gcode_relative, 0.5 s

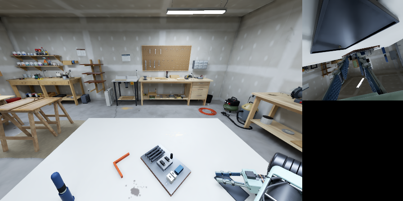R 414 -291 48, 34 86 -37, -93 37 0, 28. Base. Camera 13 135 720, 93 0 -37, 0 -100 0

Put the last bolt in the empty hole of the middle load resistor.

G91 G1 X0.0 Y2.0 Z-2.3 A2.6 B-1.1 C-0.1 S28.4
